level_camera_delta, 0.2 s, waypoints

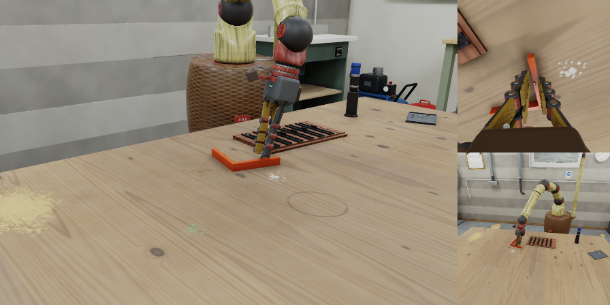R 96 343 1059, -21 97 -9, 28 -3 -96, 15. Base. Camera 389, 0 32 95, 100 -2 0

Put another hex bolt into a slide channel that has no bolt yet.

R505499501490496531499 B500500500
